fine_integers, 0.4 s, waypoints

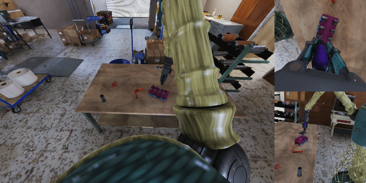R 630 -585 1037, 1 1 -100, 54 -84 0, 29. Base. Head -27 47. Camera 122 -37 1618, 61 -31 -73, -45 -89 0
63013,-58452,103730,-30077,-8787,-238,2926,0,0,0,-4715,8190

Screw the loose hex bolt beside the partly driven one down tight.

62822,-58400,103877,-29889,-9390,-231,1457,0,1,-4,-4708,8187
